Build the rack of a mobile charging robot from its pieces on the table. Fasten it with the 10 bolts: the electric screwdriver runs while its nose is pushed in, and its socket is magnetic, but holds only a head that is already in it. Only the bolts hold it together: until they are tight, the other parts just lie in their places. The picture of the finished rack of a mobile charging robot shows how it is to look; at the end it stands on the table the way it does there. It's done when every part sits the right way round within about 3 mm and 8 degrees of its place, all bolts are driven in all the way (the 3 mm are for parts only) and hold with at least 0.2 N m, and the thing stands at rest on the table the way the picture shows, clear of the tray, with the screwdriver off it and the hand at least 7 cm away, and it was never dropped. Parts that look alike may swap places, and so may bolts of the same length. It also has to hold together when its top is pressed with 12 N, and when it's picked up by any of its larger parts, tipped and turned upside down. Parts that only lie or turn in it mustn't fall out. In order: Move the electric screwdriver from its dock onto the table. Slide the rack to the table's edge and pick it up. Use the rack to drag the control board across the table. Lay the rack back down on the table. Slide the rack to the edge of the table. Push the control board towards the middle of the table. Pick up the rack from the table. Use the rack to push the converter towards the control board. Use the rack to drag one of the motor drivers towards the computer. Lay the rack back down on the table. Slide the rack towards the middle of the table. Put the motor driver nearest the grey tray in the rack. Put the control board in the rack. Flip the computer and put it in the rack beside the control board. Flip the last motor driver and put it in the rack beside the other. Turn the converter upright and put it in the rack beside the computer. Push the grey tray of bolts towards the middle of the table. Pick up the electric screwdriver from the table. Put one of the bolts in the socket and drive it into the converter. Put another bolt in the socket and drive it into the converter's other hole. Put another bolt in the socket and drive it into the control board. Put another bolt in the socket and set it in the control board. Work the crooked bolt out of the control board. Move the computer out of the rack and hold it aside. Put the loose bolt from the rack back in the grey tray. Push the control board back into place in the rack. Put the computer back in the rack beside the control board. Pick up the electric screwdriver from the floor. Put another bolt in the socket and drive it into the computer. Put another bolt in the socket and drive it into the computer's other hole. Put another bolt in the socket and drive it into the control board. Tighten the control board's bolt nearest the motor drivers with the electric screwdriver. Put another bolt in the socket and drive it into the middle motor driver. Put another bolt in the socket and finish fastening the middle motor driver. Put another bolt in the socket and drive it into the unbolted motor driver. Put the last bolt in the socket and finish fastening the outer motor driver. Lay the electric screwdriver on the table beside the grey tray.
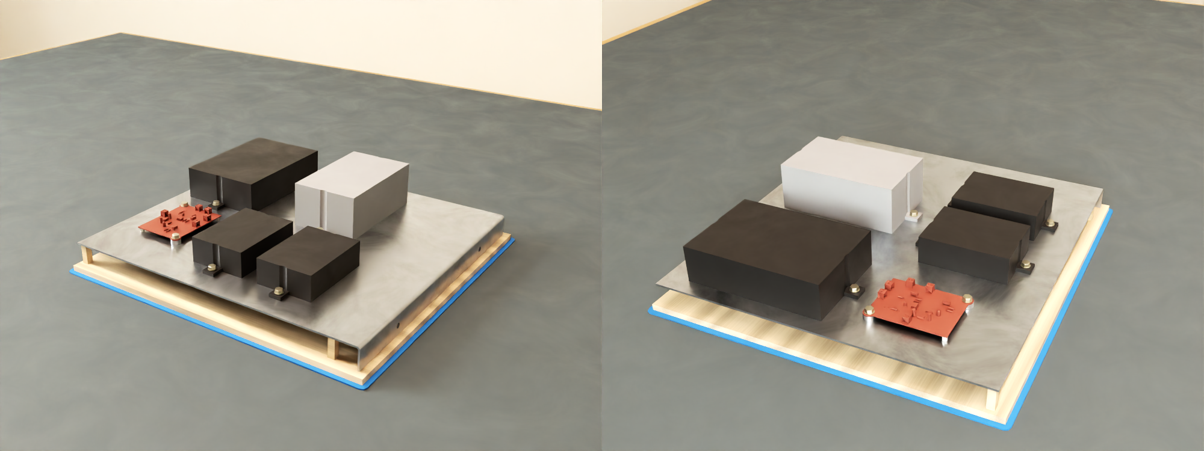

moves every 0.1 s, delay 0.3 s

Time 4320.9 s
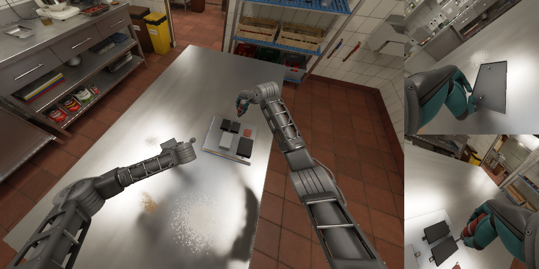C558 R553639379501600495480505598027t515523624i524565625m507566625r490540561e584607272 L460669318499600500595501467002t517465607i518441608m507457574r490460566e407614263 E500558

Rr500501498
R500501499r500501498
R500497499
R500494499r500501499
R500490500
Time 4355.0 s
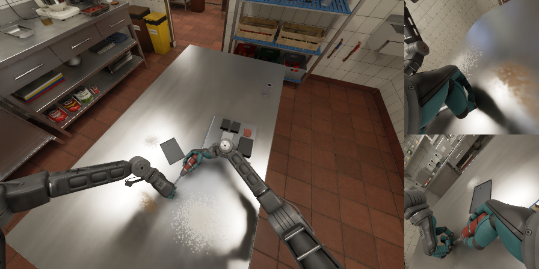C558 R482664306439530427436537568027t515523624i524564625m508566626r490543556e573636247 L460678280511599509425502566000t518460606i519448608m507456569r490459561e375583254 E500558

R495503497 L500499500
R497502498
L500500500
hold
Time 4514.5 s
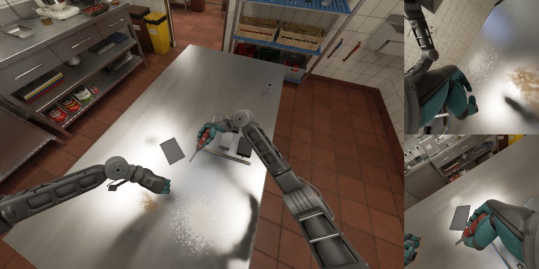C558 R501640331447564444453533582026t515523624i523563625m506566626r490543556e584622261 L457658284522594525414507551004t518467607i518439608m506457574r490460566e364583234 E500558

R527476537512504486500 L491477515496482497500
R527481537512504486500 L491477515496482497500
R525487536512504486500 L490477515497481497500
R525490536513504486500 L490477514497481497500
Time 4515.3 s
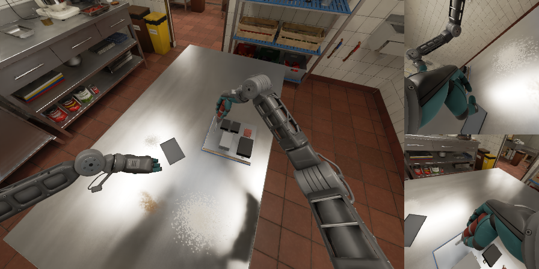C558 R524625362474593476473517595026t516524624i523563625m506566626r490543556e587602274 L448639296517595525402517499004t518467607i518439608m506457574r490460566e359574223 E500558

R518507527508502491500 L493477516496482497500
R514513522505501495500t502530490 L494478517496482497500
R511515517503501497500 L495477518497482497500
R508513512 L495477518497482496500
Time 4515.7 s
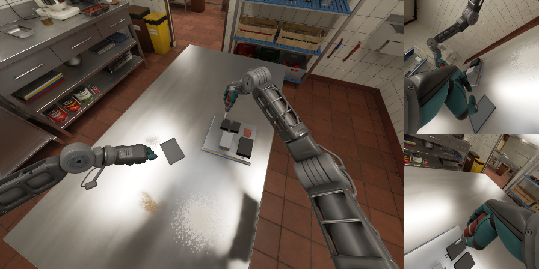C558 R534625377491599492479506598026t516524624i523563625m506566626r490543556e584595278 L445629303515596524406521473004t518467607i518439608m506457574r490460566e358572220 E500558

R504507506 L495476519498482495500
Rt501530490 L494476521501482494500
R500499501 L495473522503483494500
L495472523504483493500
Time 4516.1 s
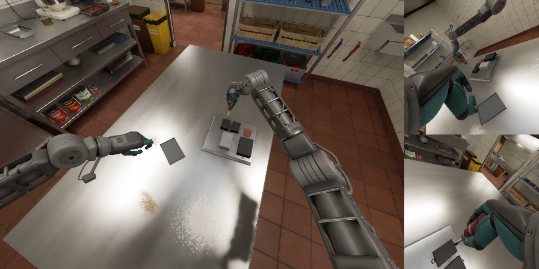C558 R538631384495600495480504598026t516524624i523563625m506566626r490543556e581594279 L443620310514597522417523449004t518467607i518439608m506457574r490460566e358570220 E500558

L497472524505483492500
L498473525506483492500
L499473526506484493500
L499472526505484493500
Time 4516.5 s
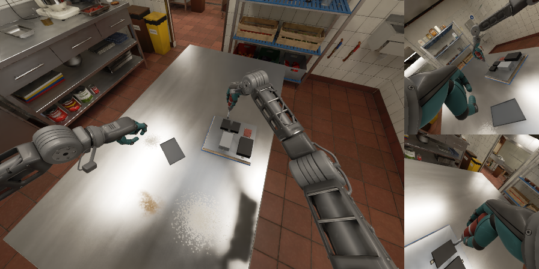C558 R539631384495600495480503598026t516524624i523563625m506566626r490543556e580594279 L440609319516594530434533432004t518467607i518439608m506457574r490460566e358570220 E500558

L500473525505484492500
L501476523505485493500e504498515
R500499500 L501483517504489495500
L500488511503493497500
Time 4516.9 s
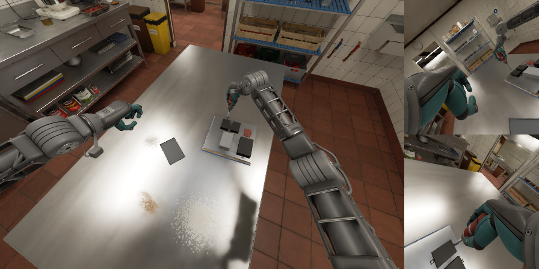C558 R539631384495600496480503598026t516524624i523563625m506566626r490543556e580594279 L440597330518590540455544422004t518467607i518439608m506457574r490460566e359570224 E500558

L499495505501496498500
L500498502
hold
Rt500530490
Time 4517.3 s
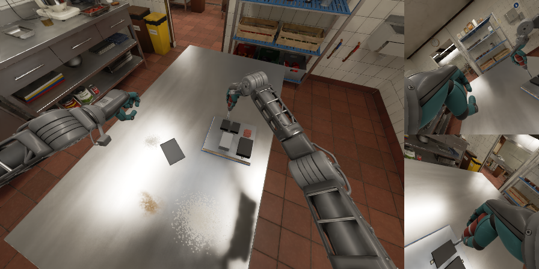C558 R538632384495600495480503598026t516524624i523563625m506566626r490543556e580595279 L440591336517586547470550419004t518467607i518439608m506457574r490460566e361570229 E500558

hold
hold
hold
hold
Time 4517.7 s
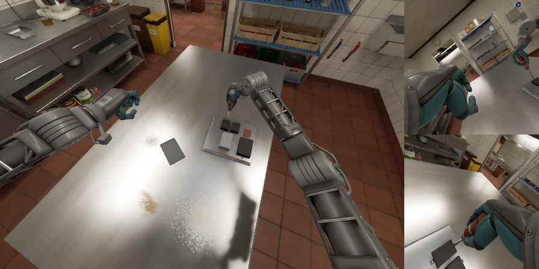C558 R538632384495600495480503598026t515524624i523563625m506566626r490543556e580595279 L440591337517586547471550419004t518467607i518439608m506457574r490460566e361570230 E500558

hold
hold
hold
hold
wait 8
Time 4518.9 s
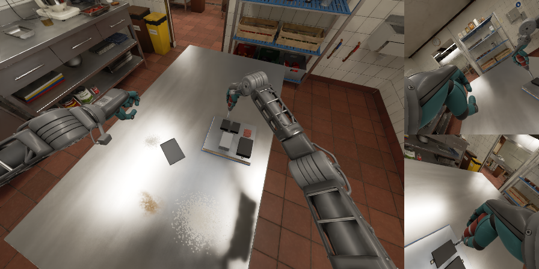C558 R538632384495600495480503598026t515524624i523563625m506566626r490543556e580595279 L440591337517586547471550419004t518467607i518439608m506457574r490460566e361570230 E500558

hold
hold
hold
hold
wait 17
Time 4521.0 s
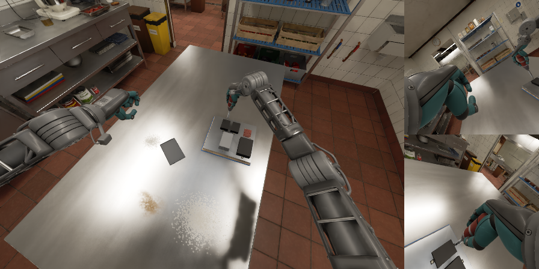C558 R538632384495600495480503598026t515524624i523563625m506566626r490543556e580595279 L440591337517586547471550419004t518467607i518439608m506457574r490460566e361570230 E500558

hold
hold
Rt502530490
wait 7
Rt501530490
hold
hold
hold
hold
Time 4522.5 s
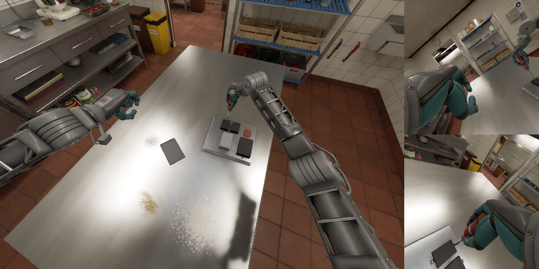C558 R538632384495600495480503598026t515524624i523563625m506566626r490543556e580595279 L440591337517586547471550419004t518467607i518439608m506457574r490460566e361570230 E500558

hold
hold
hold
hold
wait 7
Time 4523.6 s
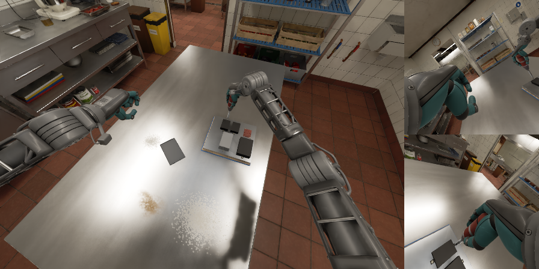C558 R538632384495600495480503598026t515524624i523563625m506566626r490543556e580595279 L440591337517586547471550419004t518467607i518439608m506457574r490460566e361570230 E500558

hold
hold
hold
hold
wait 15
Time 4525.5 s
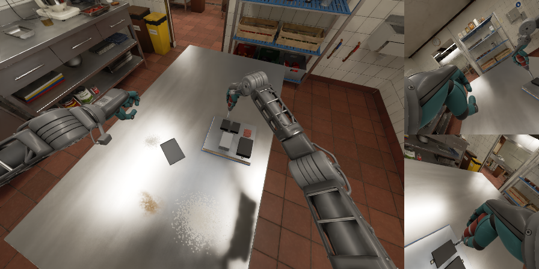C558 R538632384495600495480503598026t515524624i523563625m506566626r490543556e580595279 L440591337517586547471550419004t518467607i518439608m506457574r490460566e361570230 E500558

hold
hold
hold
hold
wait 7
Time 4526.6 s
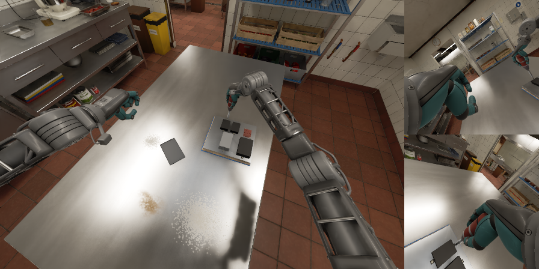C558 R538632384495600495480503598026t515524624i523563625m506566626r490543556e580595279 L440591337517586547471550419004t518467607i518439608m506457574r490460566e361570230 E500558

hold
hold
hold
hold
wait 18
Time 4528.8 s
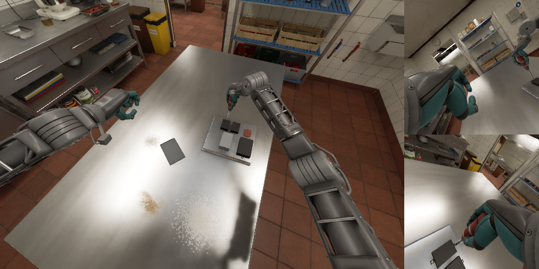C558 R538632384495600495480503598026t515524624i523563625m506566626r490543556e580595279 L440591337517586547471550419004t518467607i518439608m506457574r490460566e361570230 E500558

hold
hold
hold
hold
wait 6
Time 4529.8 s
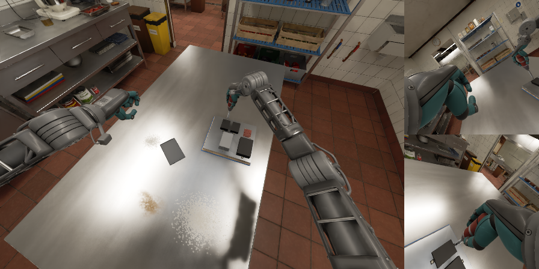C558 R538632384495600495480503598026t515524624i523563625m506566626r490543556e580595279 L440591337517586547471550419004t518467607i518439608m506457574r490460566e361570230 E500558

hold
hold
hold
hold
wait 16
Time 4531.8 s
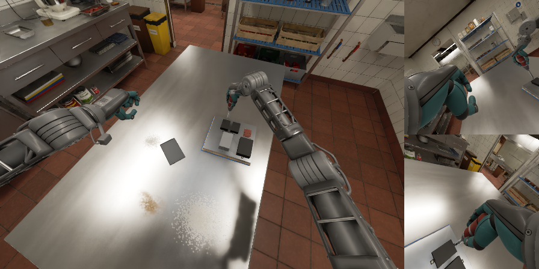C558 R538632384495600495480503598026t515524624i523563625m506566626r490543556e580595279 L440591337517586547471550419004t518467607i518439608m506457574r490460566e361570230 E500558

hold
hold
hold
hold
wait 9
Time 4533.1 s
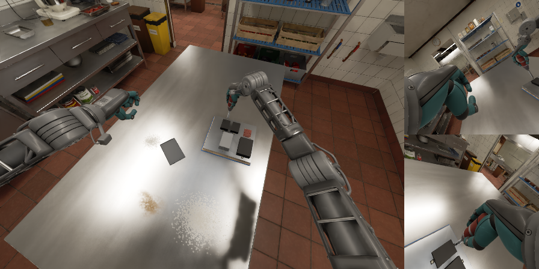C558 R538632384495600495480503598026t515524624i523563625m506566626r490543556e580595279 L440591337517586547471550419004t518467607i518439608m506457574r490460566e361570230 E500558

hold
hold
hold
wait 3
Rt502530490
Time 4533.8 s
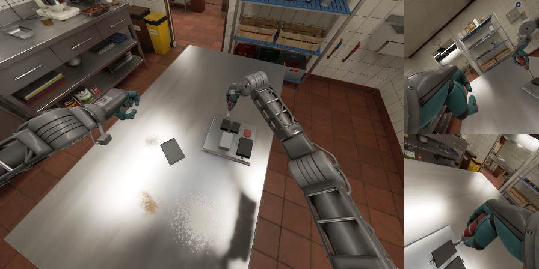C558 R538632384495600495480503598026t515524624i523563625m506566626r490543556e580595279 L440591337517586547471550419004t518467607i518439608m506457574r490460566e361570230 E500558

hold
hold
hold
hold
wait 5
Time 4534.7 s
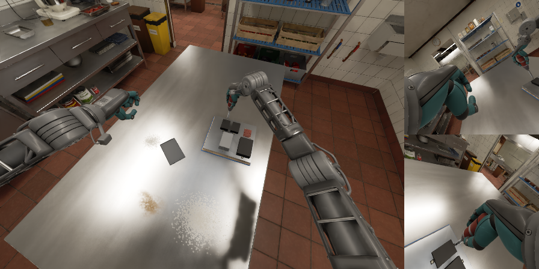C558 R538632384495600495480503598026t515524624i523563625m506566626r490543556e580595279 L440591337517586547471550419004t518467607i518439608m506457574r490460566e361570230 E500558

Ri499490496
hold
hold
hold
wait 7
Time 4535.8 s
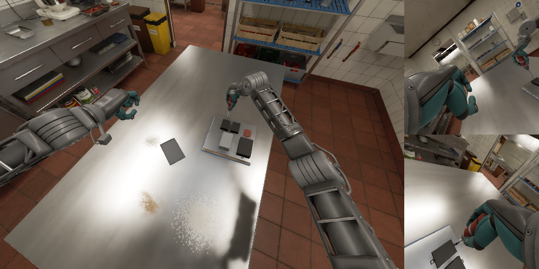C558 R538632384495600495480503598026t515524624i524562625m506566626r490543556e580595279 L440591337517586547471550419004t518467607i518439608m506457574r490460566e361570230 E500558

hold
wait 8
Ri498491497
hold
hold
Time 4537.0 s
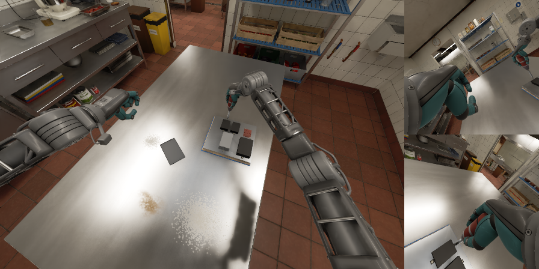C558 R538632384495600495480503598026t515524624i524562625m506566626r490543556e580595279 L440591337517586547471550419004t518467607i518439608m506457574r490460566e361570230 E500558

hold
hold
hold
hold
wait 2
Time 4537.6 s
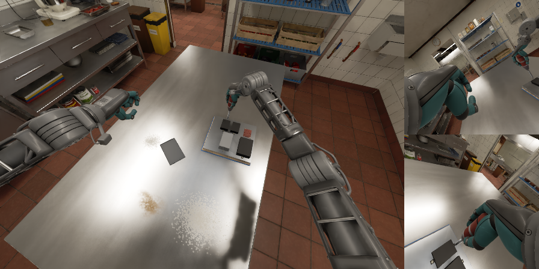C558 R538632384495600495480503598026t515524624i524562625m506566626r490543556e580595279 L440591337517586547471550419004t518467607i518439608m506457574r490460566e361570230 E500558

hold
hold
hold
hold
hold
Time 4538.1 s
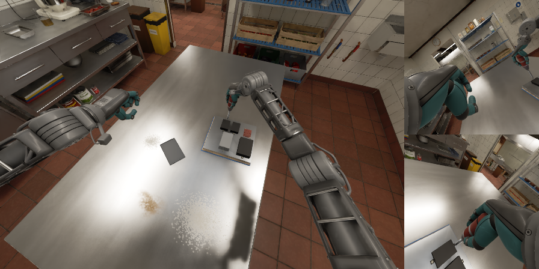C558 R538632384495600495480503598026t515524624i524562625m506566626r490543556e580595279 L440591337517586547471550419004t518467607i518439608m506457574r490460566e361570230 E500558

hold
hold
hold
hold
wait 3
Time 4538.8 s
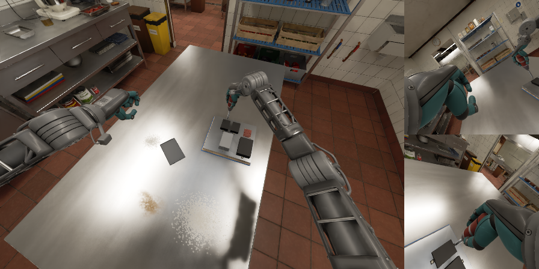C558 R538632384495600495480503598026t515524624i524562625m506566626r490543556e580595279 L440591337517586547471550419004t518467607i518439608m506457574r490460566e361570230 E500558

hold
hold
hold
hold
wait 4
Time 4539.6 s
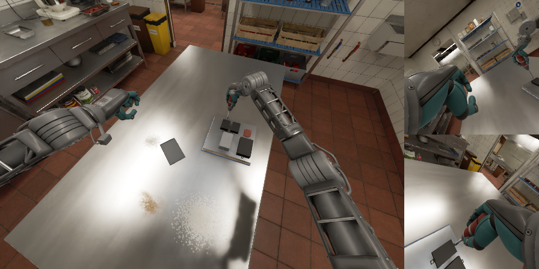C558 R538632384495600495480503598026t515524624i524562625m506566626r490543556e580595279 L440591337517586547471550419004t518467607i518439608m506457574r490460566e361570230 E500558

hold
hold
hold
hold
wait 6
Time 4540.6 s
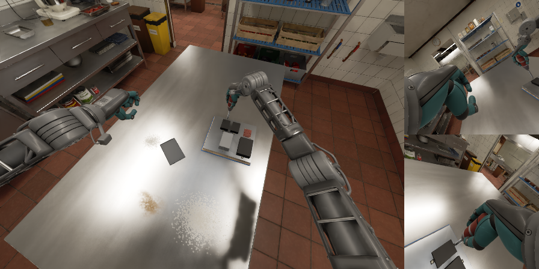C558 R538632384495600495480503598026t515524624i524562625m506566626r490543556e580595279 L440591337517586547471550419004t518467607i518439608m506457574r490460566e361570230 E500558

hold
hold
hold
hold
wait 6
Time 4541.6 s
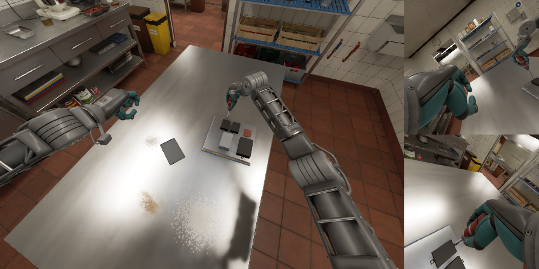C558 R538632384495600495480503598026t515524624i524562625m506566626r490543556e580595279 L440591337517586547471550419004t518467607i518439608m506457574r490460566e361570230 E500558

hold
hold
hold
hold
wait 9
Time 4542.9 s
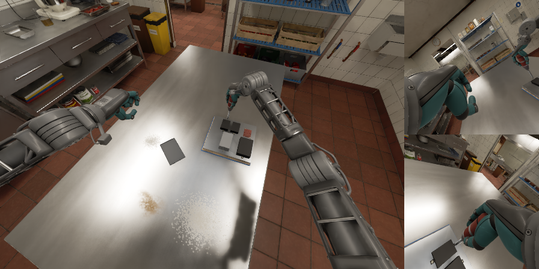C558 R538632384495600495480503598026t515524624i524562625m506566626r490543556e580595279 L440591337517586547471550419004t518467607i518439608m506457574r490460566e361570230 E500558

hold
hold
hold
hold
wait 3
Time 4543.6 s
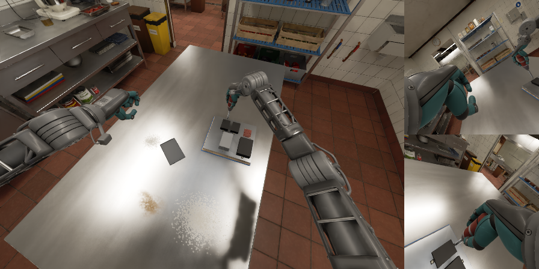C558 R538632384495600495480503598026t515524624i524562625m506566626r490543556e580595279 L440591337517586547471550419004t518467607i518439608m506457574r490460566e361570230 E500558

hold
hold
hold
hold
hold
hold
hold
hold
hold
hold
hold
Rm499481491
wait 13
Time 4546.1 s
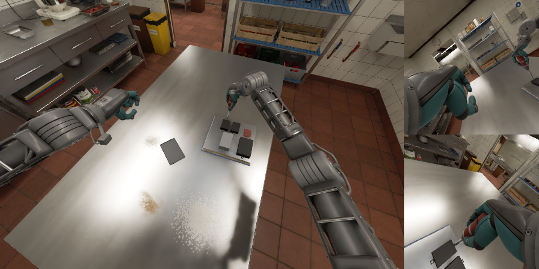C558 R538632384495600495480503598026t515524624i524562625m506566626r490543556e580595279 L440591337517586547471550419004t518467607i518439608m506457574r490460566e361570230 E500558

hold
hold
hold
hold
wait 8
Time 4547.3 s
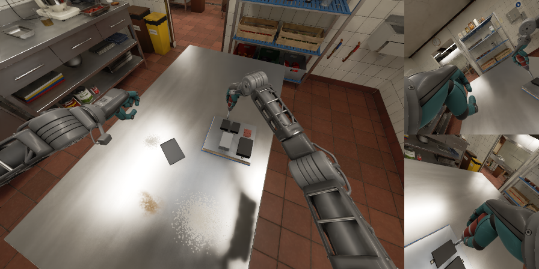C558 R538632384495600495480503598026t515524624i524562625m506566626r490543556e580595279 L440591337517586547471550419004t518467607i518439608m506457574r490460566e361570230 E500558

hold
hold
hold
hold
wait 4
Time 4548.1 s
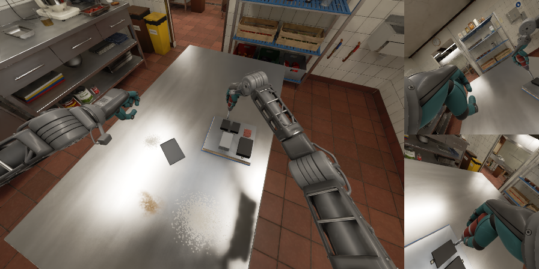C558 R538632384495600495480503598026t515524624i524562625m506566626r490543556e580595279 L440591337517586547471550419004t518467607i518439608m506457574r490460566e361570230 E500558

hold
hold
hold
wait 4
R500501501
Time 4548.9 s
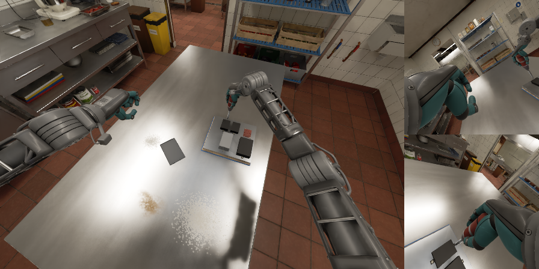C558 R538632384495600495480503598026t515524624i524562625m506566626r490543556e580595279 L440591337517586547471550419004t518467607i518439608m506457574r490460566e361570230 E500558

R500506502500500501500
R500510502
R499510501
R499506500
hold
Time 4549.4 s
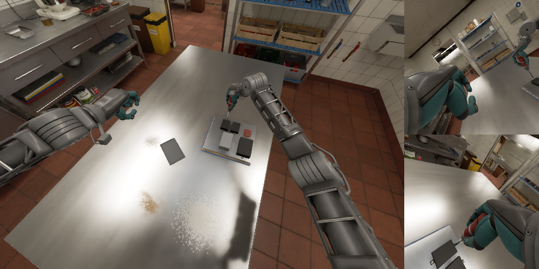C558 R539634384494600495480503598026t515524624i524562625m506566626r490543556e580595279 L440591337517586547471550419004t518467607i518439608m506457574r490460566e361570230 E500558

R500500500
hold
hold
hold
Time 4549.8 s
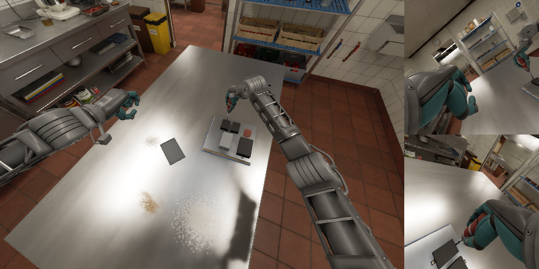C558 R538636384494600495480503598026t515524624i524562625m506566626r490543556e580596279 L440591337517586547471550419004t518467607i518439608m506457574r490460566e361570230 E500558

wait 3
R500500501
R500502501
R500502501
R500502500
hold
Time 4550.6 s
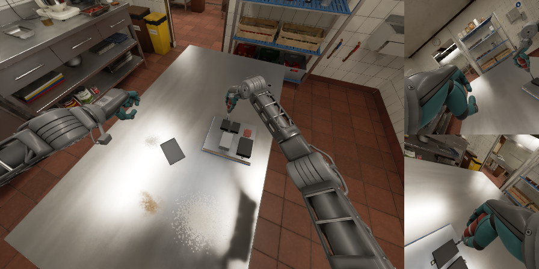C558 R538637384494600495480503598026t515524624i524562625m506566626r490543556e579596279 L440591337517586547471550419004t518467607i518439608m506457574r490460566e361570230 E500558

hold
hold
hold
hold
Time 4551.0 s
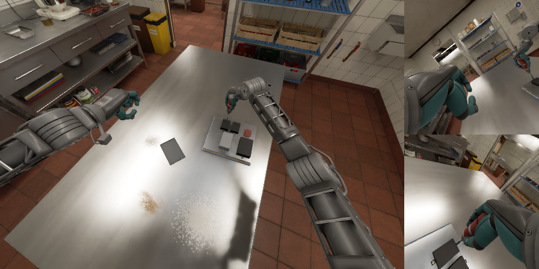C558 R538638384494600495480503598026t515524624i524562625m506566626r490543556e579597279 L440591337517586547471550419004t518467607i518439608m506457574r490460566e361570230 E500558

hold
hold
hold
R500500501
hold
R500500500
R500500500
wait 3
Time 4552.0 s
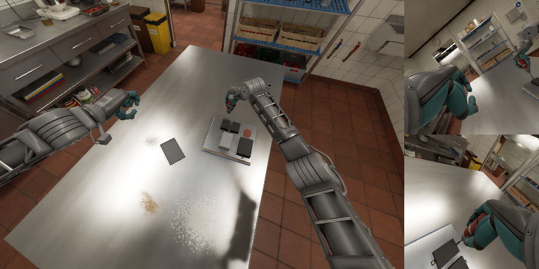C558 R538639384494600495480503598026t515524624i524562625m506566626r490543556e579597279 L440591337517586547471550419004t518467607i518439608m506457574r490460566e361570230 E500558

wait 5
R500501500
R500503500i498492497
R500504500
R500505500499500500500
R501505500
R501505499
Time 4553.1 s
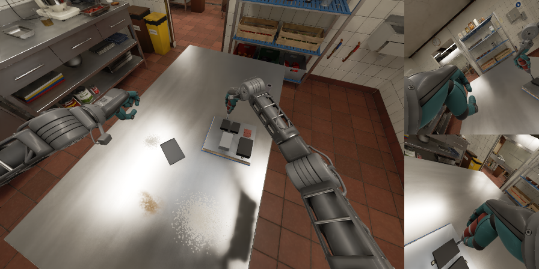C558 R538639384494600496480503598026t515523624i524562625m506566625r490543556e579597278 L440591337517586547471550419004t518467607i518439608m506457574r490460566e361570230 E500558

R501506499
hold
hold
R501506499
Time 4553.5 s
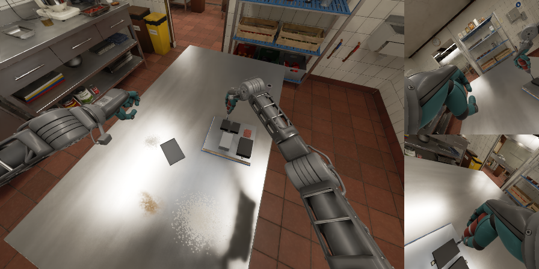C558 R538639384493600495480504598026t515523624i523563625m506566625r490543556e579597279 L440591337517586547471550419004t518467607i518439608m506457574r490460566e361570229 E500558

hold
hold
R500506498i499492498m499482492
hold
